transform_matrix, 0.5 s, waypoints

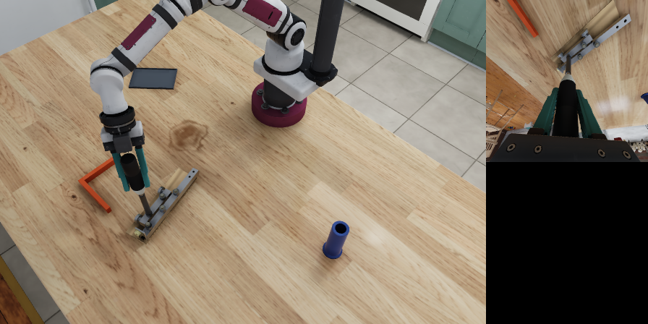R 531 52 180, 20 35 -91, -86 51 1, 33. Camera 710 585 940, -41 -43 -80, -72 69 0
matrix: -0.468 -0.861 0.201 0.531 -0.785 0.509 0.353 0.052 -0.406 0.007 -0.914 0.180; gripper: 0.033

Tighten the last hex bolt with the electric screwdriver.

matrix: -0.457 -0.868 0.196 0.531 -0.792 0.497 0.355 0.052 -0.406 0.007 -0.914 0.187; gripper: 0.020
